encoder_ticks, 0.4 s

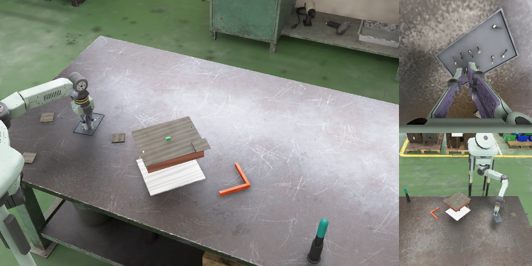R joints -49 97 98 76 82 84 -92, 824 118 30, 0 0 -100, 91 -41 0, 10. Torso joints 614. Base. Camera -396 -983 1448, 66 29 -69, 39 -92 -1
1493,3149,3164,2916,2976,3003,999,10,614,0,0,2048

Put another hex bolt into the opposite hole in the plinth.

1494,3141,3171,2917,2982,2994,991,10,614,0,0,2048
